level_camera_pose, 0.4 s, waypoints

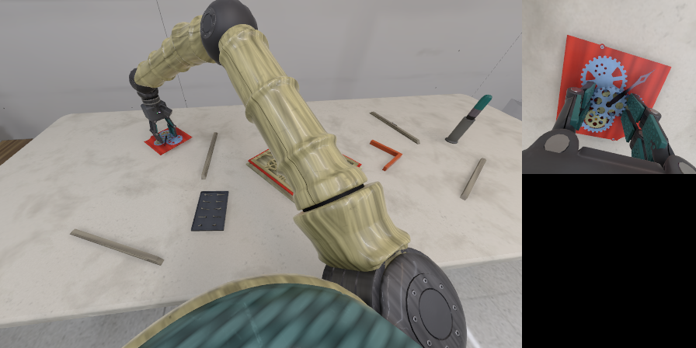R -427 488 737, 0 100 0, -67 0 -74, 55. Base. Head -37 45. Camera 1281, 0 71 71, 100 0 0
R393622434500600500433500426055 B500500500 E500500

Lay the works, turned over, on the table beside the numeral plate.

R393619434501600501433501426046
